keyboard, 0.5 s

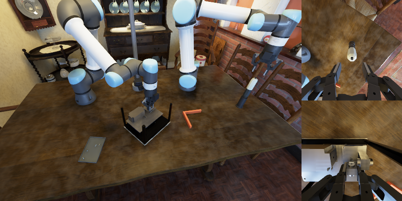R -3 585 621, 0 100 0, 69 0 72, 21. L 650 391 727, 0 100 0, 66 0 -75, 53. Camera 1446, 0 66 76, 100 0 0

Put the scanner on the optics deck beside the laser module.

R> d1 f7 w2 x21
